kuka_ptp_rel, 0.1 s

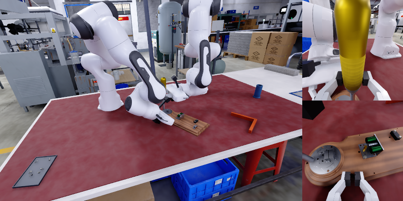R joints -9 35 38 140 87 34 14, 380 -43 30, -21 79 -57, 97 26 0, 7. L joints 41 20 -2 157 129 89 3, 288 -27 136, 0 -100 1, -100 0 0, 33. Camera 1099 -320 519, -87 22 -44, 28 96 -6

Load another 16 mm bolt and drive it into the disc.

R: GRIP(8.7)
L: GRIP(0.0)
